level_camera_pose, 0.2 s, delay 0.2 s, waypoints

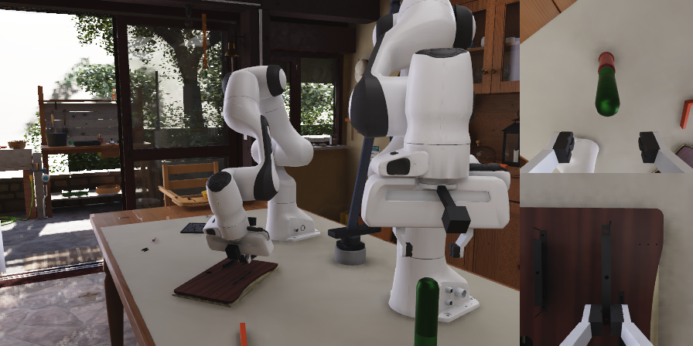R -52 431 1271, 21 90 39, 90 -2 -43, 7. L 249 202 632, -1 100 0, -100 -1 8, 58. Camera 487, 0 14 99, 100 1 0
R487608568521590539590498457007 L562550408499600500400499508058

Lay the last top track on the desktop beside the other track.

R487609568521590539590498457005
